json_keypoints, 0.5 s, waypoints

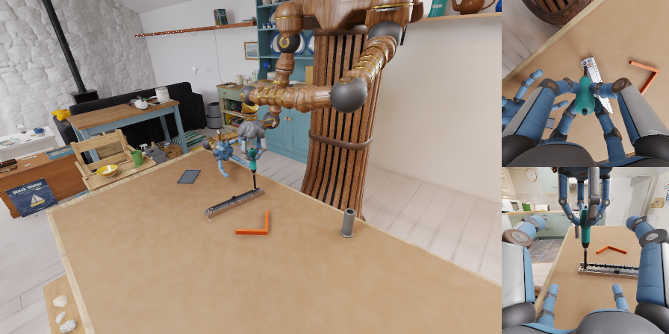R 526 -247 153, 9 100 0, 71 -6 -70, 192, tips 0 -106 179, 106 0 179, 0 106 179, -106 0 179. L 539 -102 217, 0 -1 -100, -18 98 -1, 29, tips 0 23 178, 24 -1 178, -2 -26 178, -24 1 178. Base. Camera 1251 656 737, -59 -64 -49, -71 70 -7
{"right": {"points": [515.0, -366.2, 153.0, 451.0, -240.0, 227.8, 601.0, -253.4, 78.8], "thumb": [0.0, -105.5, 179.1], "index": [106.1, 0.1, 179.0], "middle": [-0.1, 106.0, 179.0], "ring": [-105.8, -0.2, 179.2]}, "left": {"points": [538.8, -100.5, 336.7, 534.6, -77.9, 216.4, 543.7, -126.1, 217.1], "thumb": [0.0, 22.8, 177.9], "index": [24.2, -0.9, 177.6], "middle": [-1.9, -25.9, 177.6], "ring": [-24.2, 1.4, 178.2]}, "base": [0.0, 0.0, 0.000]}

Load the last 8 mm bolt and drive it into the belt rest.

{"right": {"points": [518.0, -347.8, 152.5, 462.2, -222.4, 219.0, 595.6, -234.3, 86.5], "thumb": [0.0, -92.1, 179.1], "index": [93.7, 0.1, 179.2], "middle": [-0.1, 93.5, 179.2], "ring": [-93.7, -0.2, 179.2]}, "left": {"points": [538.7, -100.5, 337.7, 535.9, -84.9, 217.5, 542.3, -119.1, 218.0], "thumb": [0.0, -7.0, 158.7], "index": [-15.8, -2.9, 148.6], "middle": [-1.9, 15.1, 147.7], "ring": [20.7, 0.4, 143.3]}, "base": [0.2, 0.0, -0.001]}
